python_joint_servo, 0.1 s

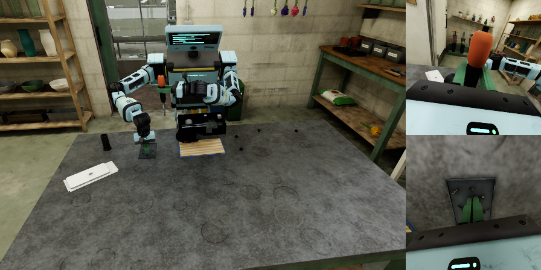R joints 109 47 -92 86 -97 79 28, 567 -310 775, 0 0 -100, 19 -98 0, 2. L joints 101 -2 -48 72 -64 51 -50, 532 -201 1139, -16 -99 -1, -99 16 0, 29. Torso joints 363. Base. Camera 1697 -108 1593, -84 9 -54, 11 99 0
right.servo_j([1.903, 0.827, -1.610, 1.496, -1.691, 1.375, 0.496])
right.gripper.move(0.002)
left.servo_j([1.759, -0.032, -0.843, 1.249, -1.125, 0.894, -0.875])
left.gripper.move(0.029)
torso.move(0.363)
base.move(0.000, 0.000, 0.000)

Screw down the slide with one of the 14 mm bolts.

right.servo_j([1.910, 0.830, -1.606, 1.502, -1.687, 1.385, 0.497])
right.gripper.move(0.000)
left.servo_j([1.759, -0.031, -0.842, 1.251, -1.124, 0.893, -0.873])
left.gripper.move(0.000)
